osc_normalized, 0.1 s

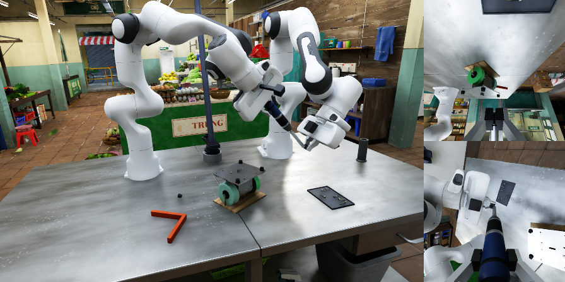R 490 92 361, 0 64 -76, 31 -73 -61, 31. L 489 242 201, -1 -61 -79, 100 0 -1, 3. Camera 1300 -319 541, -92 23 -31, 25 97 -5

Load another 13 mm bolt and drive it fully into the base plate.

[0.000, 0.000, 0.000, 0.000, 0.000, 0.000, 1.00, 0.000, -0.004, 0.003, 0.000, 0.000, 0.000, 0.99]
